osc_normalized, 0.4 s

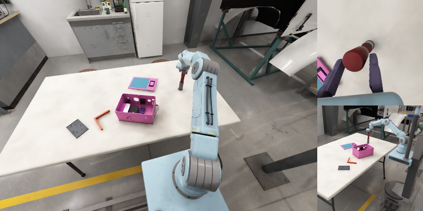R 767 -267 967, 30 -32 -90, -74 -67 0, 48. Base. Camera 13 166 1563, 61 -16 -78, -25 -97 0

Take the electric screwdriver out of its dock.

[0.033, -0.030, -0.092, 0.000, 0.000, 0.000, -0.33, 0.000, 0.000, 0.000]
